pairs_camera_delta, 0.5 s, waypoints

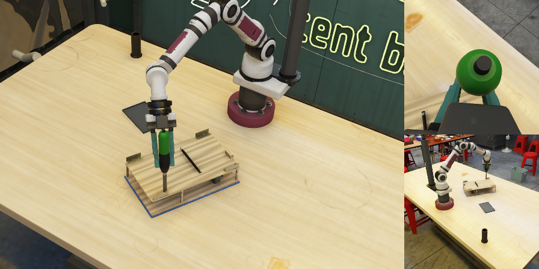R -105 78 1580, 8 99 12, -98 9 -15, 30. Camera 1301, 5 -75 -66

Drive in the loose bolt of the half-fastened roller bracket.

position x=+5 y=+6 z=+1 rotation rx=+1.5 ry=-2.2 rz=+0.4 grip=-30
